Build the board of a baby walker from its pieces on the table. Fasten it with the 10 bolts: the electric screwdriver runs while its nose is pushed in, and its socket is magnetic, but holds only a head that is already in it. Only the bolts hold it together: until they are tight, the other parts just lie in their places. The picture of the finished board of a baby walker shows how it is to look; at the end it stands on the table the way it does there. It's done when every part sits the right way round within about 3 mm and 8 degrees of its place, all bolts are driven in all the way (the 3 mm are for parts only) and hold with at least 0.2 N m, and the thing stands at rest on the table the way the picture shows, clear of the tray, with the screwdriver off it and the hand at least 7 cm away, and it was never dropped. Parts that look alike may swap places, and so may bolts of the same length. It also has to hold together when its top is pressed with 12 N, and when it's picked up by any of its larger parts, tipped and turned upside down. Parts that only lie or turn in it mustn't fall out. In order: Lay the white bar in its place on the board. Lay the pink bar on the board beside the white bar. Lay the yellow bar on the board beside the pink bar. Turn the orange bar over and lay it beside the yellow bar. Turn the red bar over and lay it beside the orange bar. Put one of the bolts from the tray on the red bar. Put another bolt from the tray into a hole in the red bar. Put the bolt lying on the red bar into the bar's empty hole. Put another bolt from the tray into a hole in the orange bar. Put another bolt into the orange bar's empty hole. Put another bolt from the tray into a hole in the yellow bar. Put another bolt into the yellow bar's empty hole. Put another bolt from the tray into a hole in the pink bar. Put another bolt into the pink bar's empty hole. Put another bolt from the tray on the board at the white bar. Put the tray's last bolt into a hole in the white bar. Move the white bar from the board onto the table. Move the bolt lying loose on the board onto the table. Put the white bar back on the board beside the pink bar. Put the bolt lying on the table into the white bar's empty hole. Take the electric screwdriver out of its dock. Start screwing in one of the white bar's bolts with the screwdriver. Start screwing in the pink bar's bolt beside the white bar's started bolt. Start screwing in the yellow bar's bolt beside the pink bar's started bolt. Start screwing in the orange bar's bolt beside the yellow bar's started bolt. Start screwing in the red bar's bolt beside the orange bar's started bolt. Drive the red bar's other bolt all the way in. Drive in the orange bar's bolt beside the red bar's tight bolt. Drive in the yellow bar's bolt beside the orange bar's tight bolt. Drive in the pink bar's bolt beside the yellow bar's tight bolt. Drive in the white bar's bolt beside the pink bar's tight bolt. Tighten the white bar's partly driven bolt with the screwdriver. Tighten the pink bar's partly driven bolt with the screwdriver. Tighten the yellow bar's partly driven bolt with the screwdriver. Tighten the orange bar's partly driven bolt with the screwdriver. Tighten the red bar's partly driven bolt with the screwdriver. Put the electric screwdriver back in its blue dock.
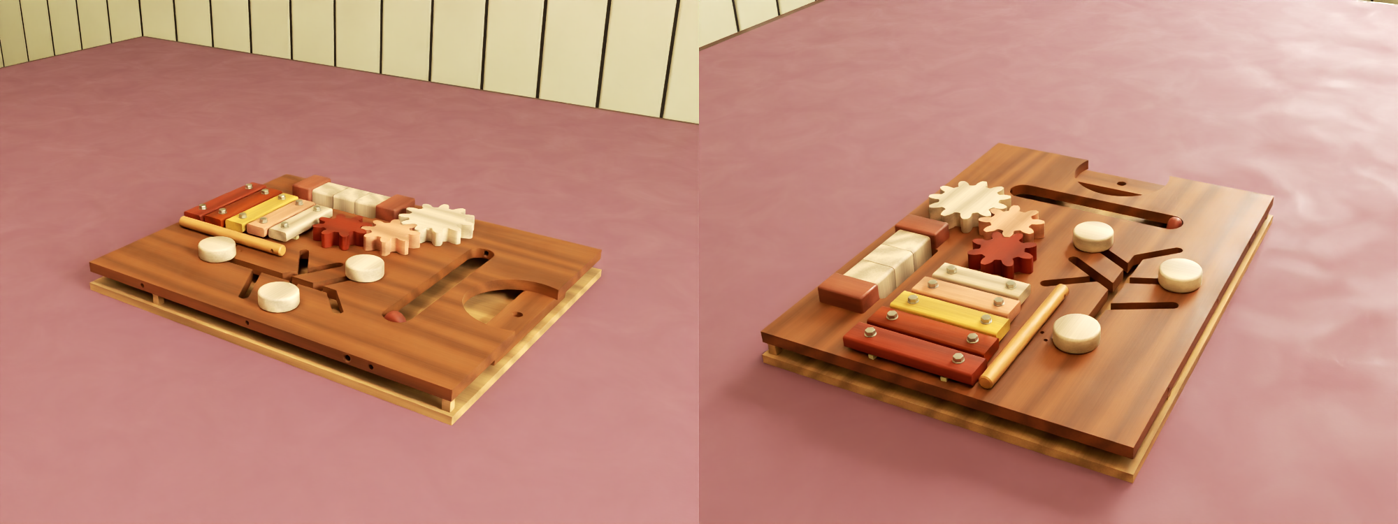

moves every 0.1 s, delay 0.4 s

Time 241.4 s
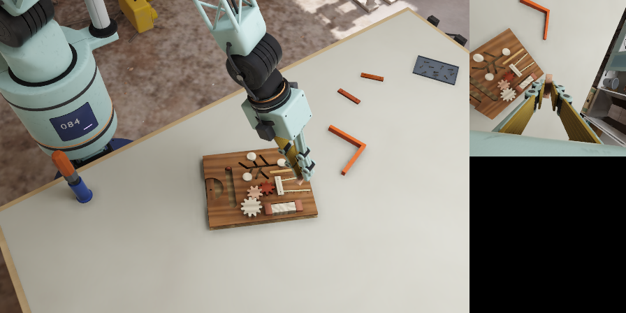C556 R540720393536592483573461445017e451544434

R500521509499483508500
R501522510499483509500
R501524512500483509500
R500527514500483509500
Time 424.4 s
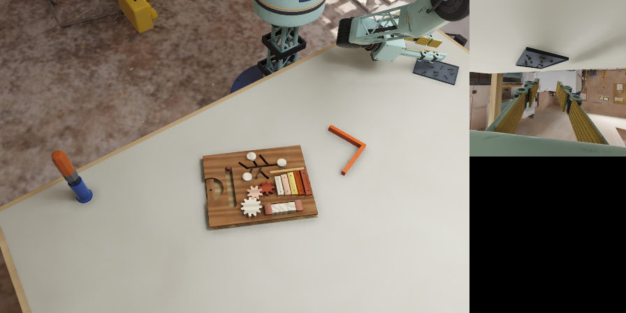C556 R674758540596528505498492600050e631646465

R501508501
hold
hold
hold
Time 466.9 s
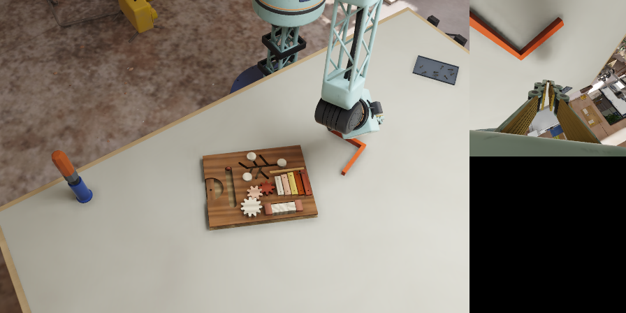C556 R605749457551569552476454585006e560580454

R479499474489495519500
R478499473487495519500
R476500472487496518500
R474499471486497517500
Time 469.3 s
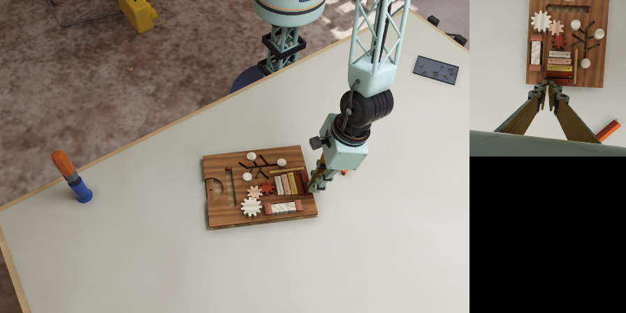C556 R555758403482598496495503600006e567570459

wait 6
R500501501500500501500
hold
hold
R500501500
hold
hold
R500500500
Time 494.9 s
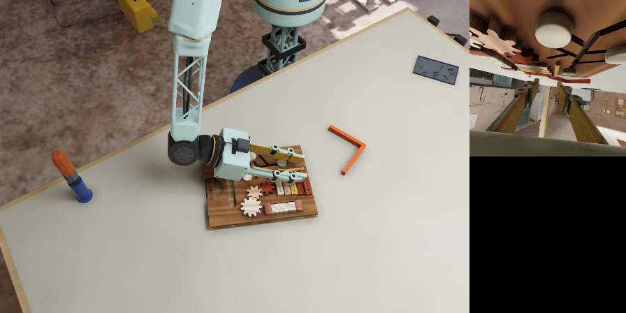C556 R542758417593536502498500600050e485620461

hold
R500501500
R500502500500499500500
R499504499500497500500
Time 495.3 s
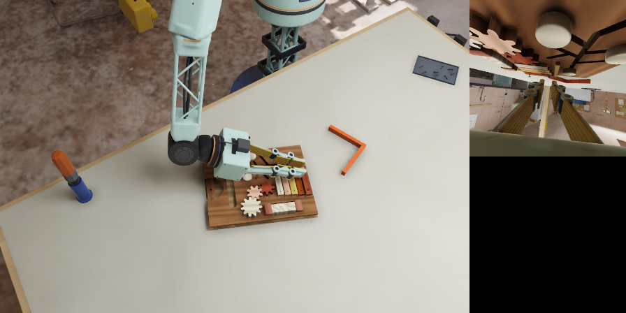C556 R542758417593536502498500600013e485620461

R500505499500497500500
R500506499500498500500
R500505500500499500500
hold
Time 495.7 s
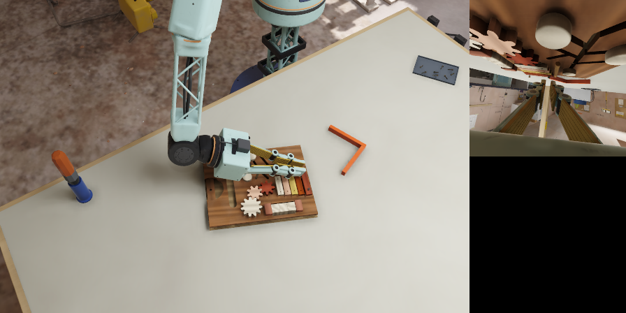C556 R542758417593536502497500600013e485621461

R500501500
R500501500500500500487
hold
hold
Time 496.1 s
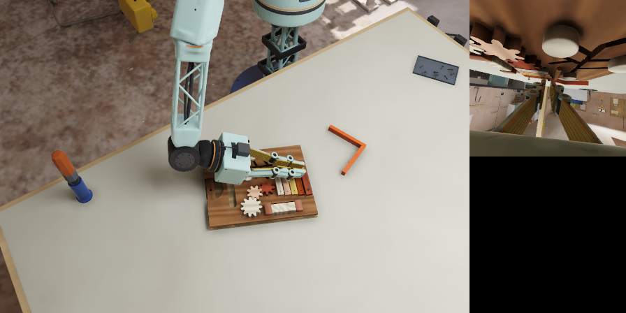C556 R542760417593536506494500600013e486624460

hold
hold
hold
hold
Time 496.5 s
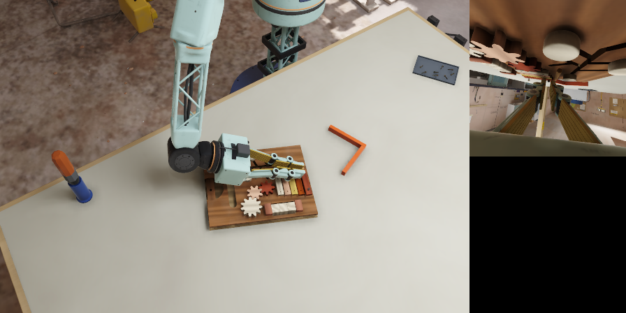C556 R542761417593536506493500600006e486625460

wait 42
R500499500500500501500
R500494500501500502500
R500490500502500504500
R500490499505501508500
R502493499508502513500
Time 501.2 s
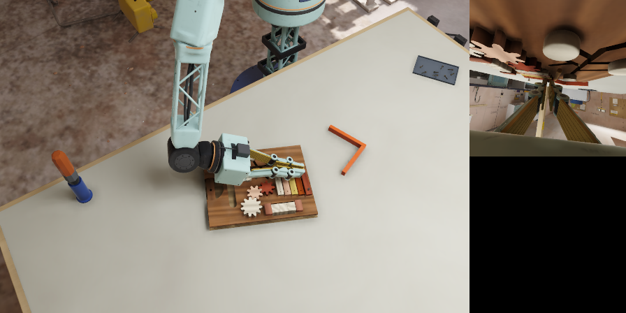C556 R542761417593536506493500600006e486625460

R503495499509503517500
R503496499509503518500
R503496499510503519500
R503496499510504519500
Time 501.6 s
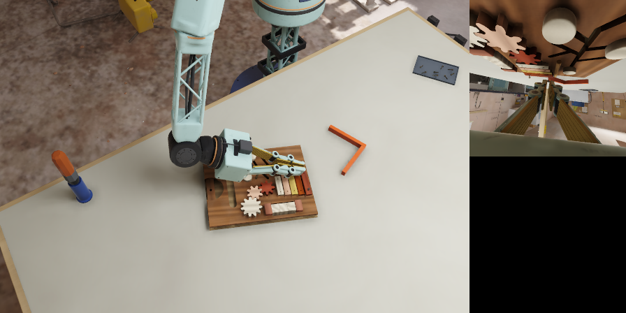C556 R542758417590542506496495600006e487618460

R503496499509504519500
R503496499508505519500
R504497499508506519500
R505497499507506519500
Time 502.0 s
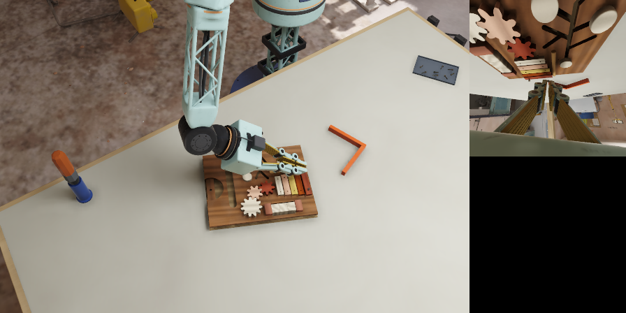C556 R543756416581558507503483599006e495601460

R506497499506506519500
R506497498506507519500
R505498498506508519500
R505499499506508520500
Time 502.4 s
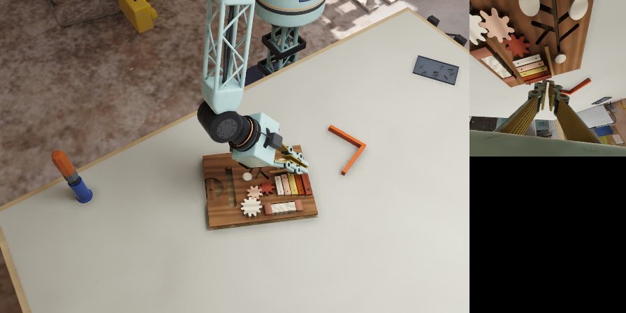C556 R545755416563577509519473594006e506586460

R505498498505508520500
R506499499504508520500
R505500499503508519500
R505500499502508518500
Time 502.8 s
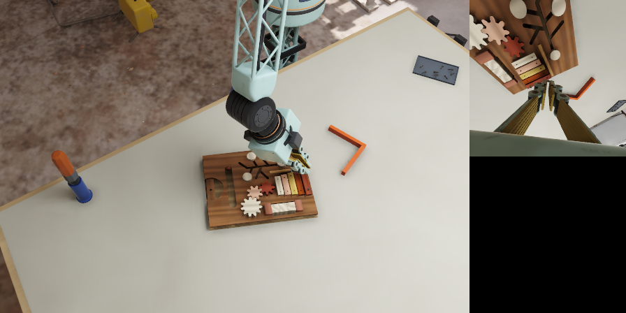C556 R547753415544589510537472589006e520574460

R505500500502508517500
R504500500501508517500
R504501499501508516500
R504502499500507515500
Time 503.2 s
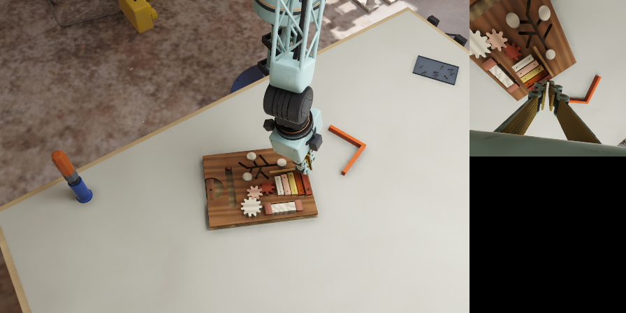C556 R549753415522597511553478582006e535567461

R504502499500506515500
R504502499499506514500
R503504499499505511500
R501508499499504508500
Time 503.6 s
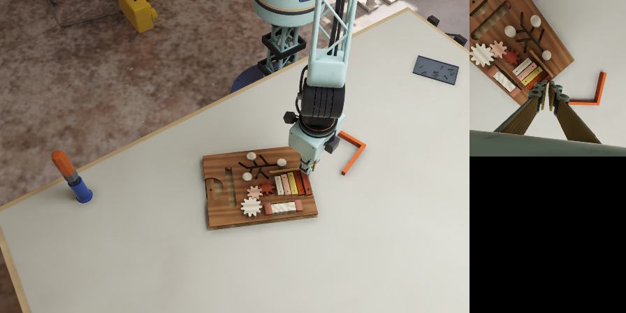C556 R551753415504599511566489574006e548565461

R500510499500502505500
R500510499
R499507500
hold
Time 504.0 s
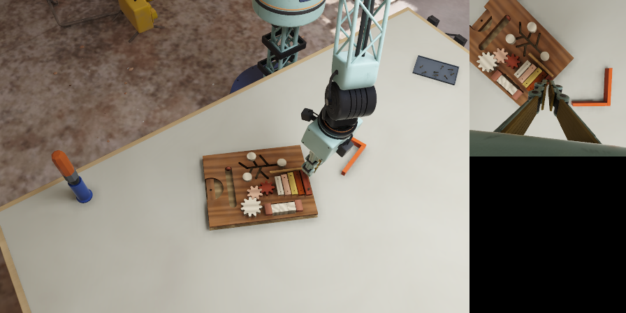C556 R552754415489599510573501569005e559566460

R500500501
hold
hold
hold
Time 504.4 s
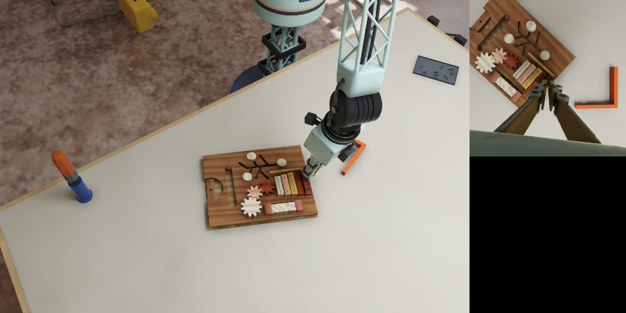C556 R552757414486598511574503568005e562569459

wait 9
R500501501
R500502501
hold
R500501500
hold
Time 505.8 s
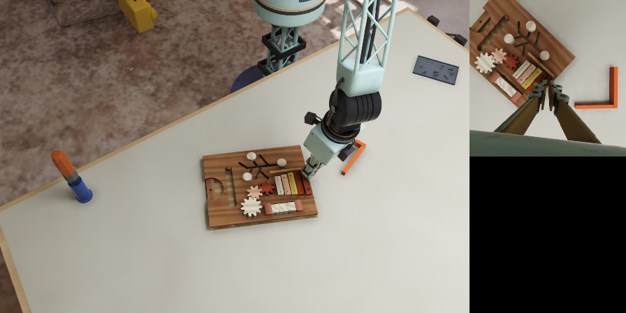C556 R552757415486598511574503568005e562569459

R500501500
R500502500
hold
hold
hold
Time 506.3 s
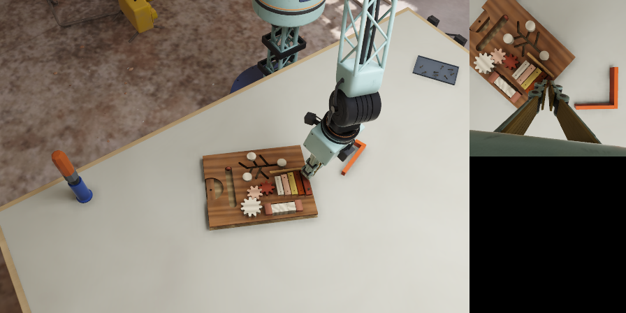C556 R552758415486598511574503568005e562570459

hold
hold
hold
hold
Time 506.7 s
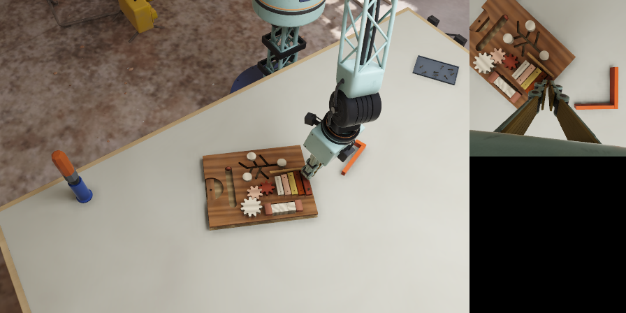C556 R552758415486598511574503568005e562570458

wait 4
R500502500
hold
hold
R500501500
hold
hold
R500502500
hold
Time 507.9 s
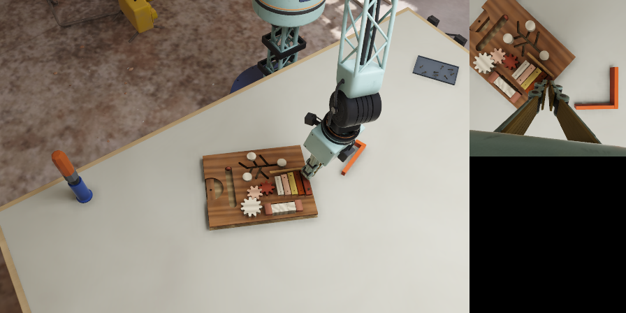C556 R552758415486598511574503568005e562570458

hold
hold
hold
hold
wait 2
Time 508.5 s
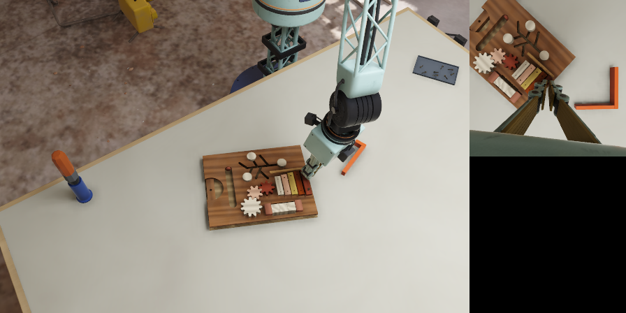C556 R552758415486598511574503568005e562570458

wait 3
R500500500499500499500
R500498500
R499499500499500499500
R499501500
R499503500
hold
hold
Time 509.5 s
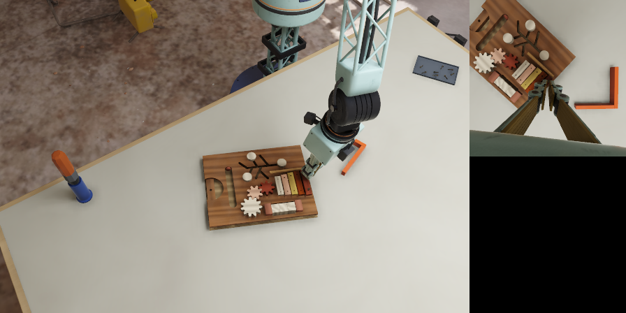C556 R552758415487599510573503568005e562569459

hold
hold
hold
R500502500
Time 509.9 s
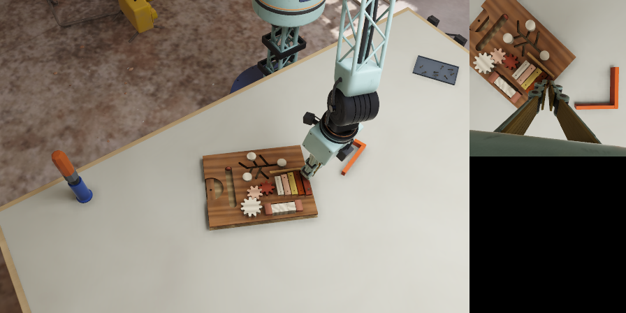C556 R552758415487599510574503568005e561570459

hold
hold
R500501500
hold
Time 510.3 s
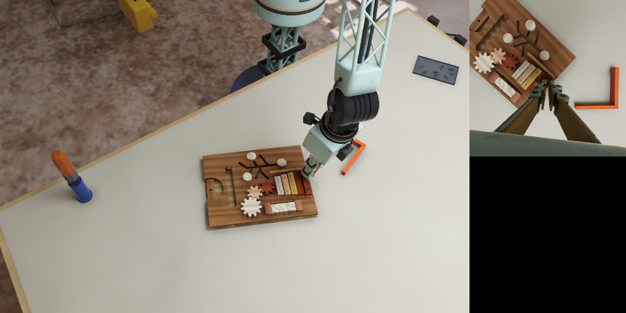C556 R552758415487599510574503568005e561569459

hold
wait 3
R500502500
hold
R500501500
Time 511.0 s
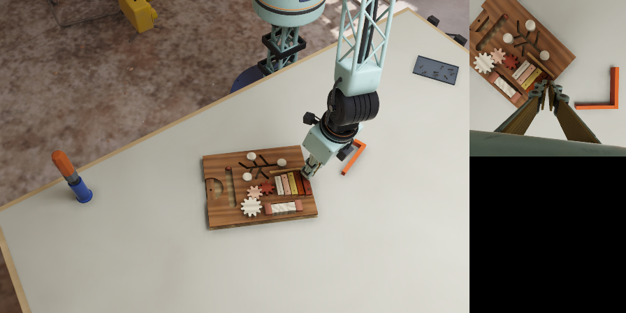C556 R552758415487599510574503568005e561569459

hold
hold
R500502500
hold
R500501500
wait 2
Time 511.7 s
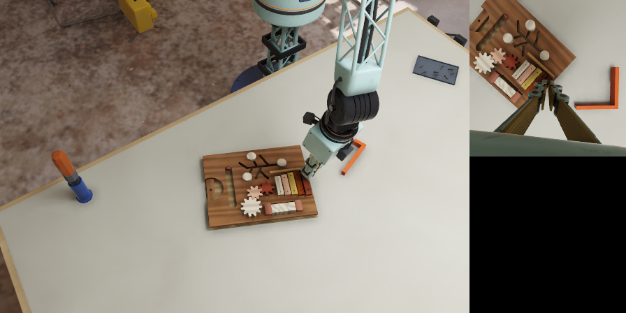C556 R552758415487599510573503568005e561569459

hold
hold
hold
hold
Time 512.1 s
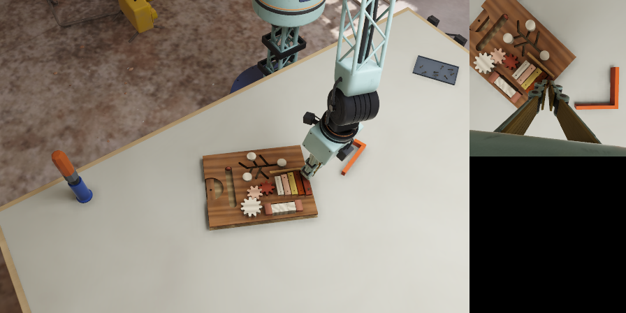C556 R552758415487599510573503568005e561569459

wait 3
R499496501
R498489503
R494487507
R490492511
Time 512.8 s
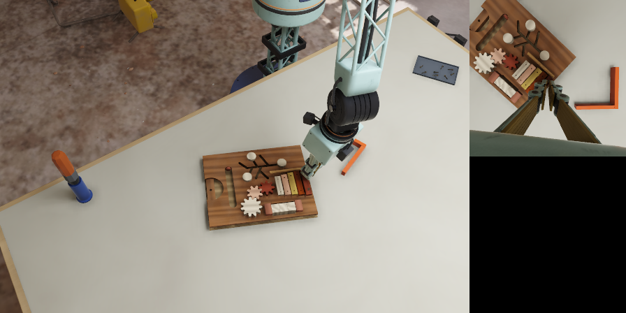C556 R552758415487599510574503568005e561569459

R490498511
R492500508
R496501505
R498501502
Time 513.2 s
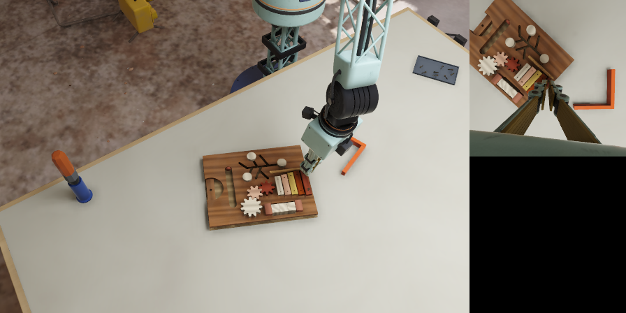C556 R551755416487599509573503568005e560566460

hold
hold
hold
hold
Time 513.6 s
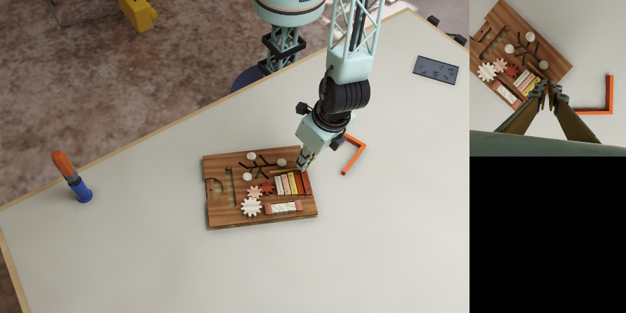C556 R547755420487599509574503568005e558564461

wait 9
R502500498
R505500494
R508500491
R510500489
R509502490
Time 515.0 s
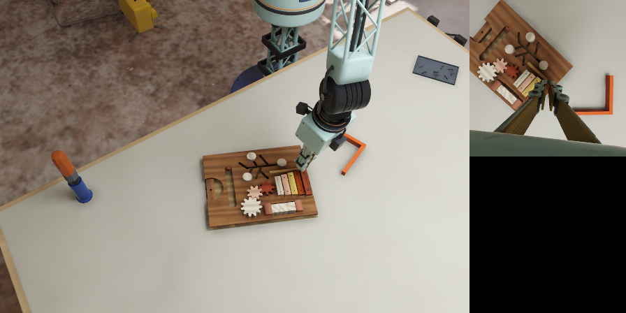C556 R547754420487599510574503568005e558564461

R506505493
R502507496
R501506498
R500504500
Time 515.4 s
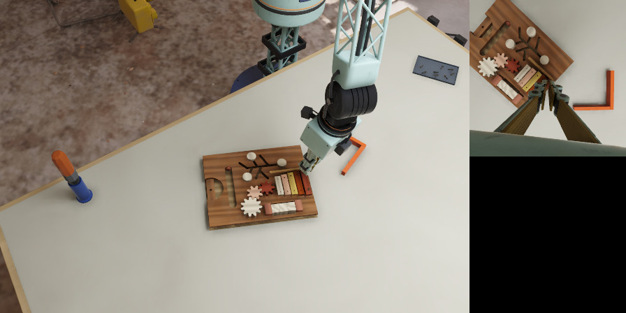C556 R551754416487599510573503568005e560566460

R500502501499500500500
hold
R500500500
hold
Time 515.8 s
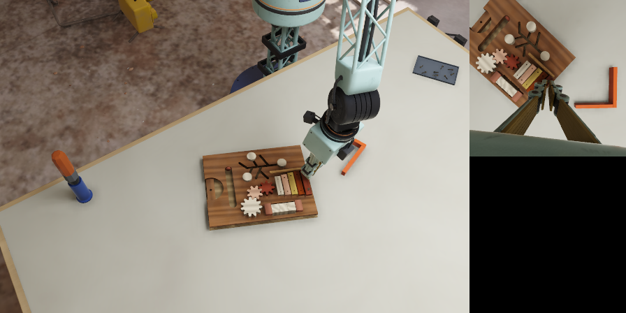C556 R552757415487599510574503568006e561568459

hold
hold
hold
hold
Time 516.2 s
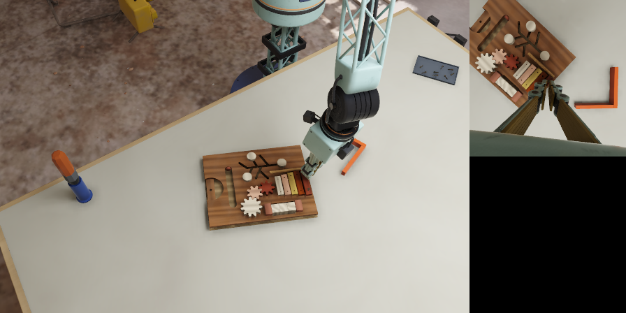C556 R552757415487599509574503568006e561568459

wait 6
R500501500
R500501500500500499500
R500502500
hold
hold
R500501500
hold
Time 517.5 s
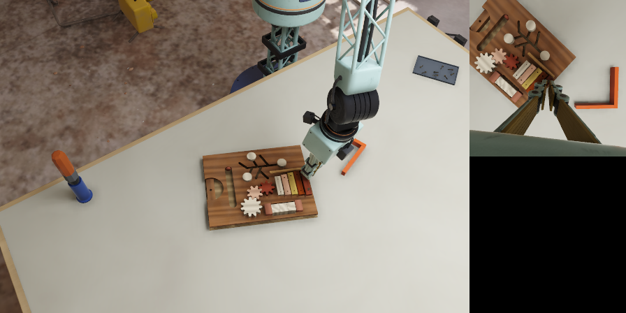C556 R552757415487599509573503568005e561569459

hold
R500501500
hold
hold
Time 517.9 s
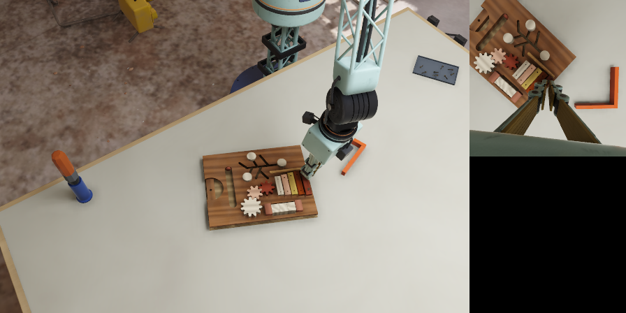C556 R552758415488599509574503568005e561569459

hold
hold
hold
hold
R500501500
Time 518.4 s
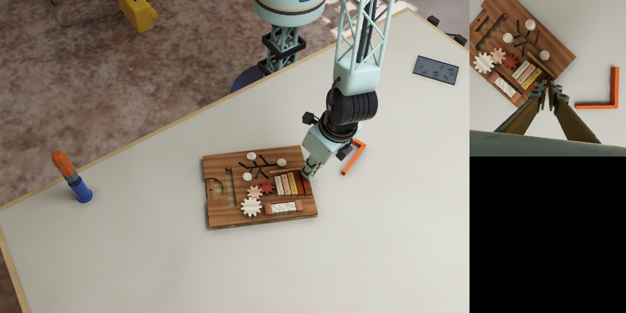C556 R552758415488599509574503568005e561569459

hold
hold
hold
hold
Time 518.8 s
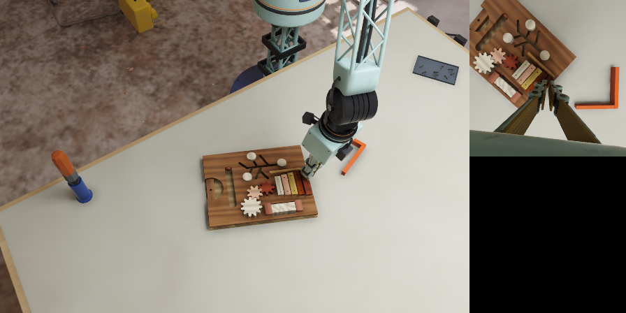C556 R552758415488599509574503568005e561569459

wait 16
R500499500
R500498500
R500500500
R500502501
hold
hold
R500501500
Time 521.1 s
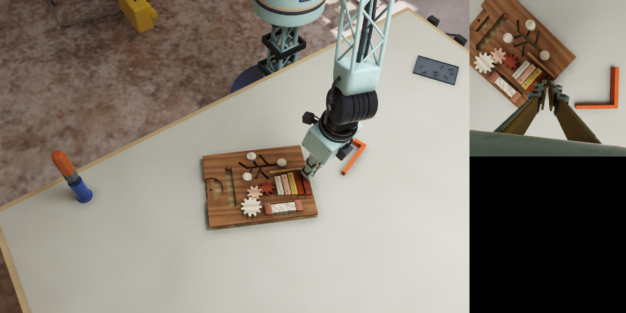C556 R552758415488599509574503568005e561569459

hold
R500502500
hold
hold
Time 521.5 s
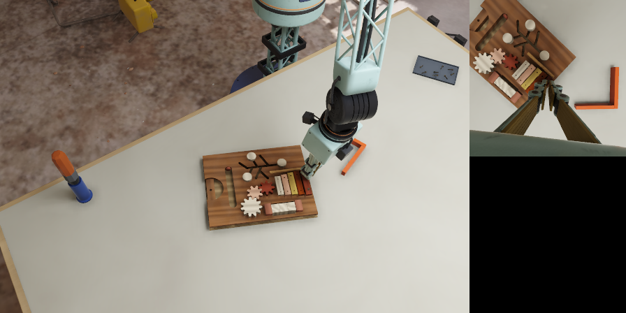C556 R552758415488599509574503568005e561569459

hold
hold
R500501500
hold
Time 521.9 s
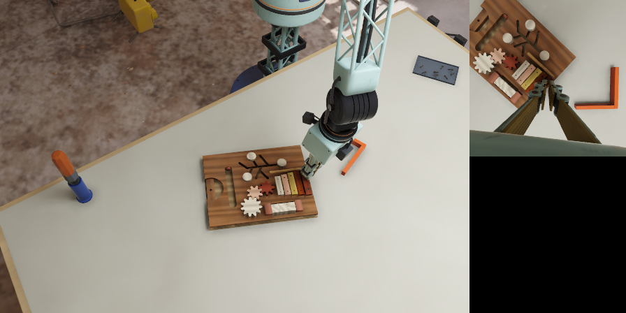C556 R552758415488599509574503568005e561569459

hold
hold
R500502500
hold
hold
R500501500
hold
hold
R500502500
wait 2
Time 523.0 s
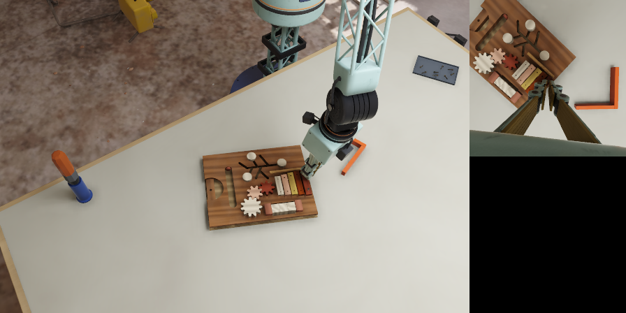C556 R552758415488599509573503568005e561569459

R500501500
hold
hold
hold
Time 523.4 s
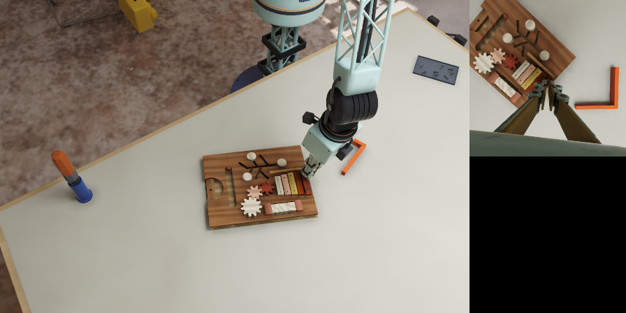C556 R552758415488599509574503568005e561569459

hold
hold
hold
hold
hold
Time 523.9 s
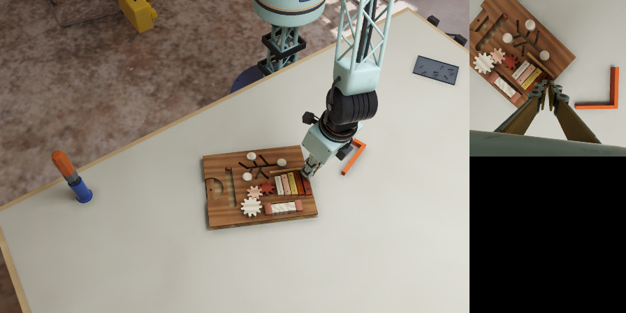C556 R552758415488599509574503568005e561569459

R500499500
R499493502
R496487504
R492489509
R489496512
R490500511501500500500
R493500508
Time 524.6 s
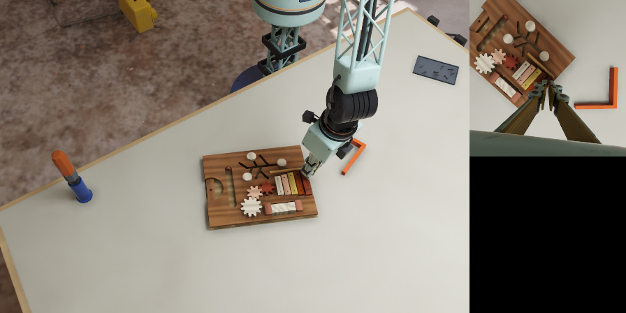C556 R552756415488599509573503568005e561568459

hold
hold
hold
hold
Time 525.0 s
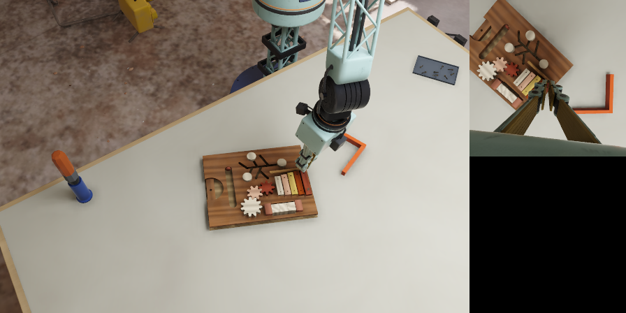C556 R548754420488599509573503568005e558564461

hold
hold
hold
hold
